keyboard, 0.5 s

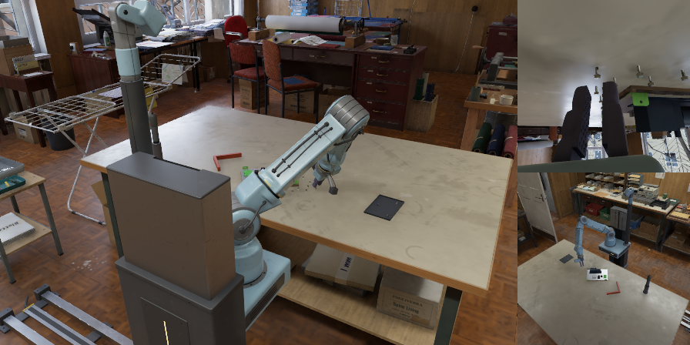R 206 748 1413, -23 87 44, -83 6 -55, 13. Base. Camera 1543, -1 44 90, 100 2 0

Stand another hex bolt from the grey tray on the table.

> d1 r7
